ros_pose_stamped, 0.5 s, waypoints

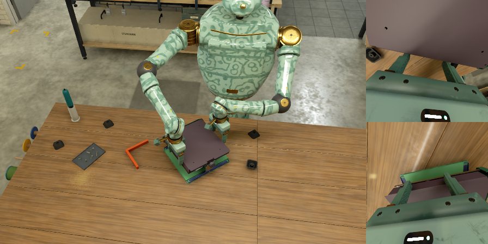R 548 -237 103, 2 -2 -100, -76 -65 -1, 80. L 386 -47 97, -1 1 -100, -76 -65 1, 80. Base. Camera 1497 -13 1385, -67 -13 -73, -16 99 -3
right_pose: {position: {x: 0.5477, y: -0.2373, z: 0.1032}, orientation: {x: 0.907, y: -0.420, z: 0.013, w: 0.003}}
right_gripper: {position: 0.0804}
left_pose: {position: {x: 0.3859, y: -0.0470, z: 0.0967}, orientation: {x: 0.907, y: -0.420, z: -0.007, w: 0.000}}
left_gripper: {position: 0.0800}
base: {forward: 0.0000, left: 0.0000, turn_left: 0.000}

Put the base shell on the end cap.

right_pose: {position: {x: 0.5411, y: -0.2323, z: 0.0964}, orientation: {x: 0.907, y: -0.420, z: -0.008, w: -0.009}}
right_gripper: {position: 0.0800}
left_pose: {position: {x: 0.3871, y: -0.0548, z: 0.0991}, orientation: {x: 0.909, y: -0.418, z: -0.008, w: -0.003}}
left_gripper: {position: 0.0797}
base: {forward: 0.0000, left: -0.0001, turn_left: 0.000}
